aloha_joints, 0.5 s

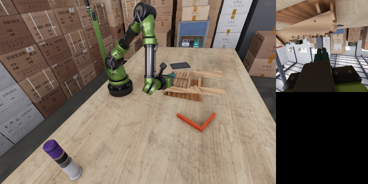R joints 46 39 -32 131 43 123 -36, 270 -207 123, 89 40 -20, -43 90 -11, 6. Camera -134 -724 504, 27 76 -60, 91 -40 -10
[0.806, 0.678, -0.564, 2.285, 0.749, 2.152, -0.633, 0.06]

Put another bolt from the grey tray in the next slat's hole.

[0.935, 0.771, -0.495, 2.306, 0.785, 2.208, -0.771, 0.00]
